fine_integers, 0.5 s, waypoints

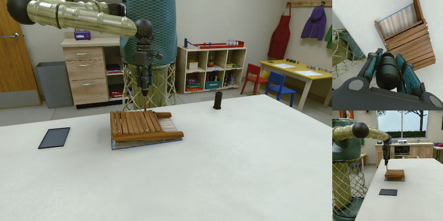R 553 -21 211, 0 0 -100, 86 -51 0, 35. Base. Camera 1463 4 517, -89 8 -45, 8 100 2
55293,-2138,21077,27328,15495,0,3518,0,0,0

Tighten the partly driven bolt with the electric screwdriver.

55256,-2163,21057,30880,5705,67,2532,2,0,1
